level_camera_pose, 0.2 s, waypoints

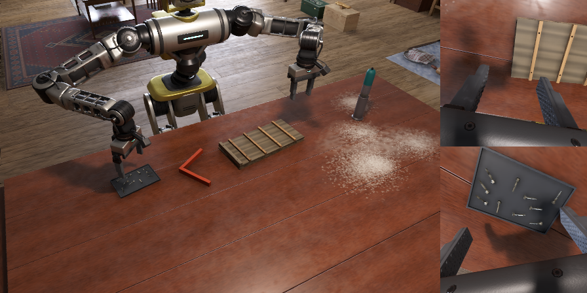R -305 802 859, -4 100 4, -33 2 -94, 110. L 297 698 1117, 0 100 0, -90 0 -43, 60. Base. Camera 880, 0 65 76, 100 1 0
R424701465496600504467502406110 L574675529500600500410500457060 B500500500

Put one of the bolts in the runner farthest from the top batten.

R423697466494600506434501425110 L574674529
